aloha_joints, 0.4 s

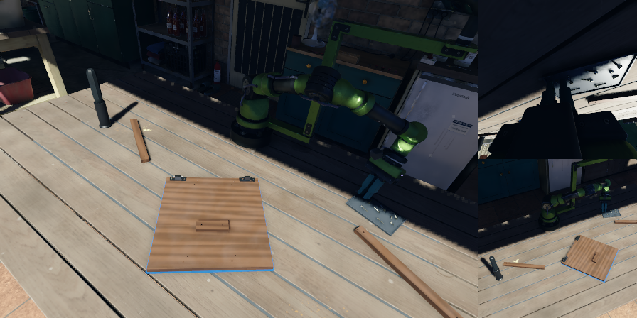R joints -59 64 57 82 -102 105 -61, 61 466 22, 38 -17 -91, 41 91 0, 12. Camera 792 431 593, -67 -40 -62, -57 82 8
[-1.038, 1.117, 0.989, 1.427, -1.775, 1.830, -1.057, 0.13]

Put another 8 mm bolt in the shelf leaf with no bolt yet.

[-1.027, 1.139, 1.014, 1.428, -1.812, 1.847, -1.054, 0.00]
